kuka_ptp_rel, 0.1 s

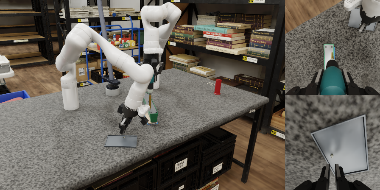R joints -7 63 -43 69 41 83 -5, 558 -256 53, -29 -18 -94, 54 -84 0, 10. L joints 24 49 -46 50 33 91 -30, 514 -60 265, 0 0 -100, -47 -88 0, 36. Camera 1412 -773 628, -75 55 -37, 59 81 1

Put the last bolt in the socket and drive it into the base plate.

L: GRIP(27.0)
